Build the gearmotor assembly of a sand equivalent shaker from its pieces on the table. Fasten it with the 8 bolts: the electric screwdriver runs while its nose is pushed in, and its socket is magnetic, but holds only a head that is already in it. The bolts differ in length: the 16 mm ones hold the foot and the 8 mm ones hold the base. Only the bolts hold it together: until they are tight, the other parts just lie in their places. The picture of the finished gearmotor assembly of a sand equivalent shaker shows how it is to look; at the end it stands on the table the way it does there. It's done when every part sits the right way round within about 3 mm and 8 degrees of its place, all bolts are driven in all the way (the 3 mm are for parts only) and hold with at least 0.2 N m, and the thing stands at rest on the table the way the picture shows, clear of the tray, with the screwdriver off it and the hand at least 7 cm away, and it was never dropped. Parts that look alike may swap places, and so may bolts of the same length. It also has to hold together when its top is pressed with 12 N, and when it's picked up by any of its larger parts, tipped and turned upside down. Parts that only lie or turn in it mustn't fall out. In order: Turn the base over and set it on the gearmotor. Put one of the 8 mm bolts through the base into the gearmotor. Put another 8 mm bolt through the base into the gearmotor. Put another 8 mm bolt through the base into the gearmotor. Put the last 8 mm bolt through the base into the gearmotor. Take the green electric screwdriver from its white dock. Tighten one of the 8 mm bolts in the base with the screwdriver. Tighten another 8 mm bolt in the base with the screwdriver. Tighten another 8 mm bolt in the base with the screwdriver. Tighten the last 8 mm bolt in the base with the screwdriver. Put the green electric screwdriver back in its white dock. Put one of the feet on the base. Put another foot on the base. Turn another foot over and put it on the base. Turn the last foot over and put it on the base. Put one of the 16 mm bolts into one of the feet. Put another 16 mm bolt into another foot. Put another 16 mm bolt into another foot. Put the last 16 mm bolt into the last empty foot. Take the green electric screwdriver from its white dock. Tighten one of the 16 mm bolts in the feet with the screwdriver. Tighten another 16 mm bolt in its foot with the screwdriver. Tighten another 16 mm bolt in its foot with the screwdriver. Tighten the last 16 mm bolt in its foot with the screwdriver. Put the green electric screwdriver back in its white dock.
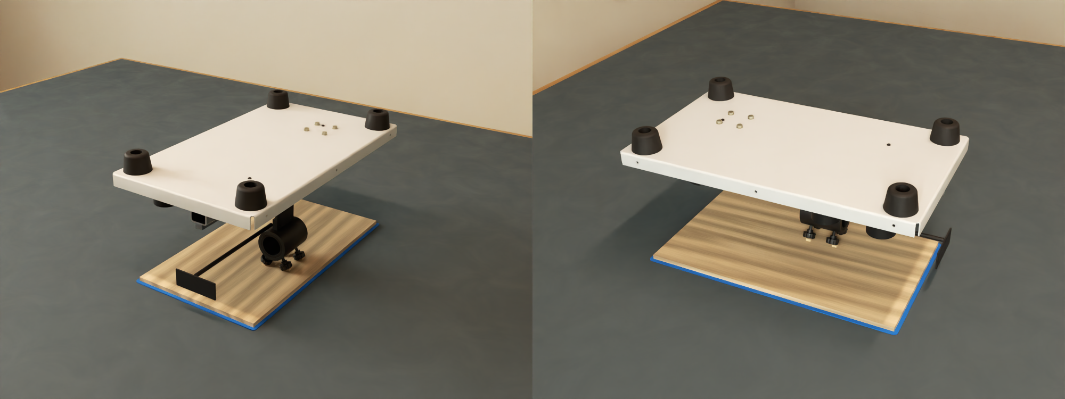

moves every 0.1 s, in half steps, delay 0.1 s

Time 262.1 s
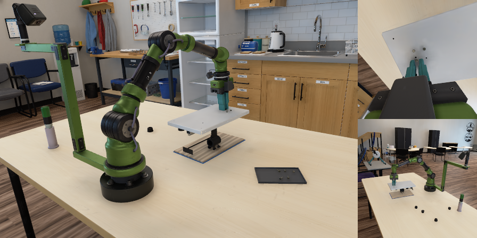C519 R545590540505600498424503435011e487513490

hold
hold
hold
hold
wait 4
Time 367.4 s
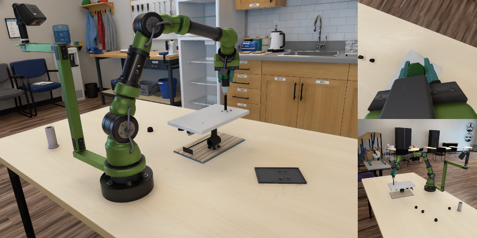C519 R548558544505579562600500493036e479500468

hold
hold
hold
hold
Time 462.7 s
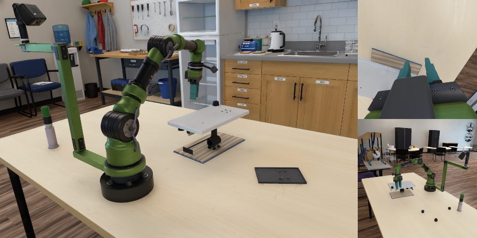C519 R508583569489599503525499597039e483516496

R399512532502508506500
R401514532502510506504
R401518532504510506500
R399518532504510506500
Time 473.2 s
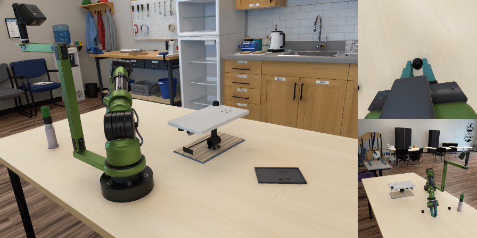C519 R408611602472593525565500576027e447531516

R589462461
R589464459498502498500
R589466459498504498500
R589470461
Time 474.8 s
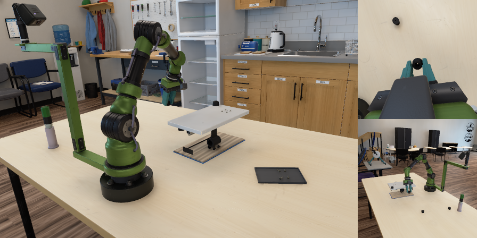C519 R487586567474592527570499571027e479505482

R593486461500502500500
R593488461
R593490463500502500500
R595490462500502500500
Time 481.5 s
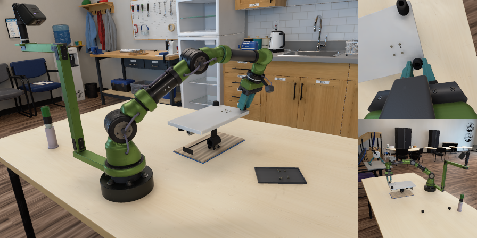C519 R564587535475593528576501565027e513529477

R500508500
R500506500
R500506500
hold
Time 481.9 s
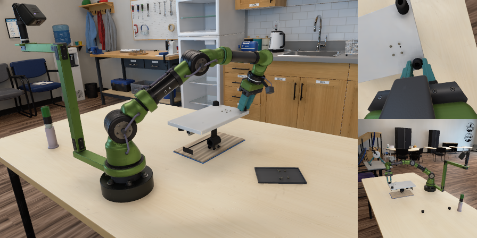C519 R564588535474593528576502565027e513530477

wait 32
R500500500500500500514
R500500500500500500512
hold
hold
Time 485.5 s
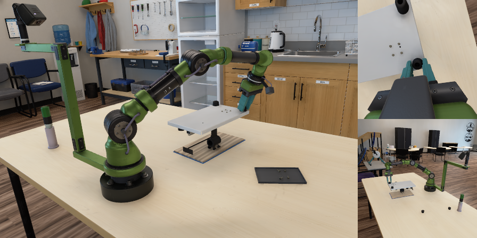C519 R564588535474593528576502565041e513529477

hold
hold
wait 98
R500494500
R500484500
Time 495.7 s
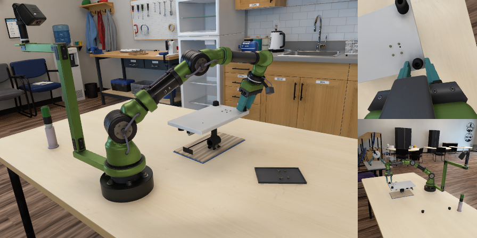C519 R564588535474593528576502565039e513529477

R492470502
R480458509500498502500
R457458520500492502500
R429470533500488502500
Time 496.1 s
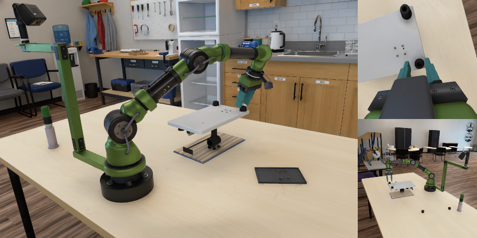C519 R561581536473592527575502566039e510526478

R411484539500486504500
R405492542500484504500
R405498542502482504500
R403502542502482506500e460474513
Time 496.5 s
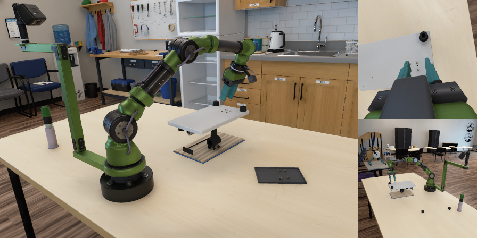C519 R542578545468592524567504574039e501517479

R403506542500482504500
R405510542500482504500
R407514539500480504504
R407516539500478504500
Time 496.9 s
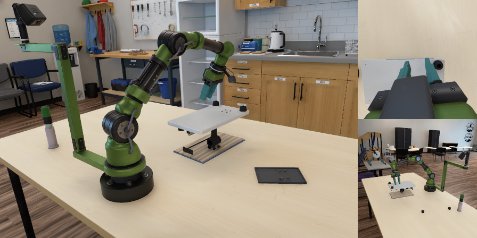C519 R520580554462590520556505583039e494513483

R409520537500478504500
R409526537502478502500
R409528535502478502500
R411530535500476504500
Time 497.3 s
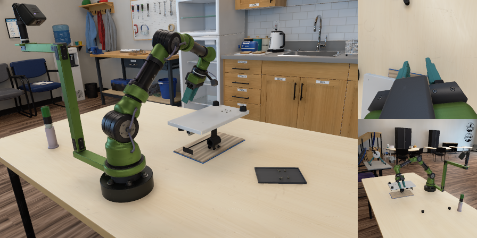C519 R500585562458590514541505591043e489513488

R411532535500476506500
R411534535502476506500
R409534537502476506503
R411534537502478508500
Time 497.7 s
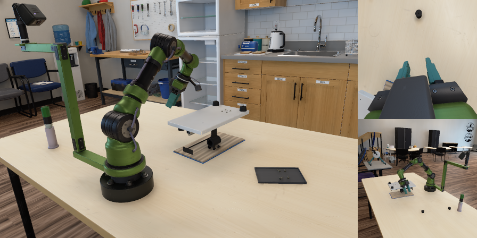C519 R480592570452588506523506597043e487518496

R411532537504478510500
R411530537504480510500
R409532537504482512496
R409532537504482512500
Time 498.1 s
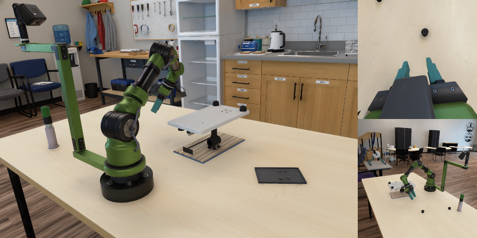C519 R460599578446584499507505600046e483527506

R411534539505484514500
R413538539507486514500
R427542533506488512500
R449546522504492508500
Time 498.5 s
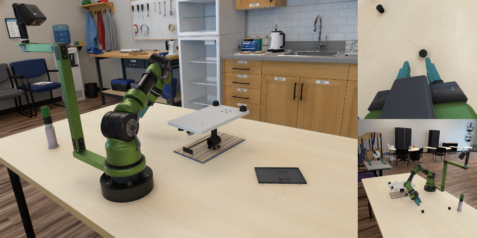C519 R440607586438578495494501600042e478539516

R470544513502496504500
R488532506
R498518500
R502508500
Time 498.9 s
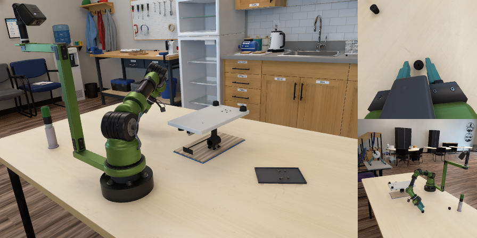C519 R435615588436577494491500600042e477545519

hold
hold
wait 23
R500502500
R500508500
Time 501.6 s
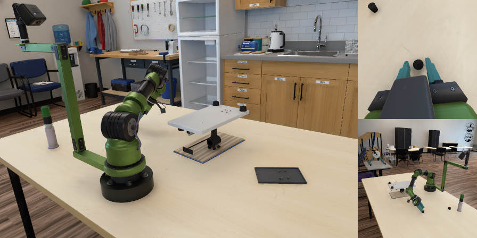C519 R435616588436577494491500600042e477545519

R500514500
R500518500
R498520500500500502500
R498518500
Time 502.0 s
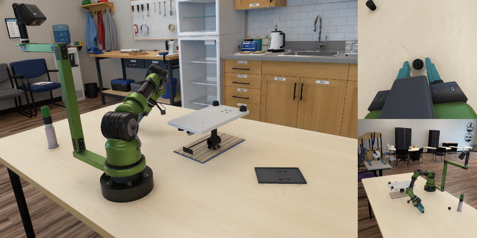C519 R435619588436577494491500600042e477547519

R500512500
R500506500
hold
hold
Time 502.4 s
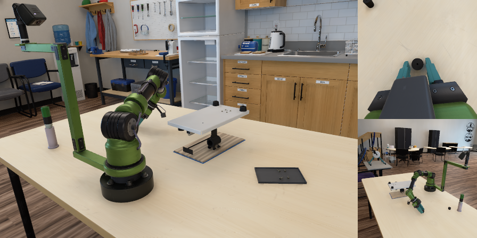C519 R435621588436576495491500600042e477548520

R500500500500500500460
R500500500500500500460
R500500500500500500460
R500500500500500500460
hold
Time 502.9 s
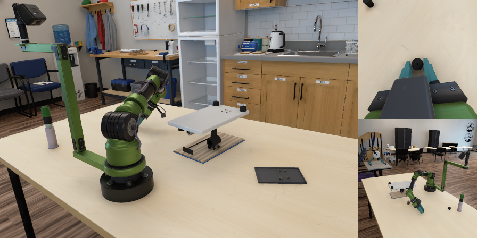C519 R435621588436576495491500600029e477548520

hold
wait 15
R500496500500500492500
R500490500501500482500
R500488500503500470500
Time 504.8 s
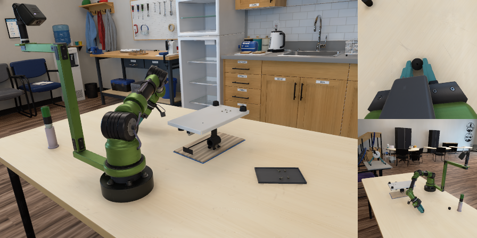C519 R435620588441580495491500600029e475545519

R500490500504500456500
R500492500506500448500
R500492500506500444500
R500496500504500444500
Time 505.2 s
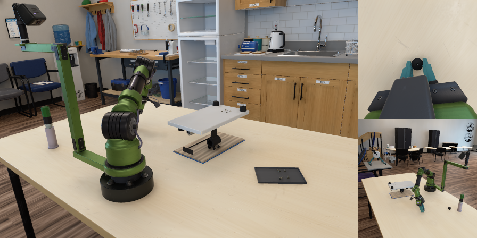C519 R435619588474597498491500600029e461535518

R500498500504500444500
R502498502506500444500
R500500502506500444500
R500502500506500444500
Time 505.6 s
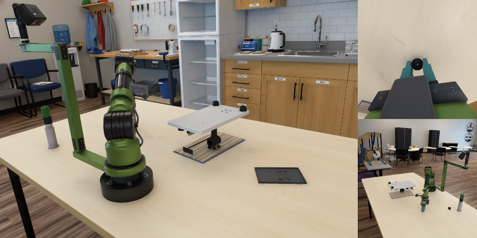C519 R435619588516599502491500600029e443534517

R500502500506500444500
R500504500504500446500e434546504
R500508500504500448500e448558508
R500510500504500458500
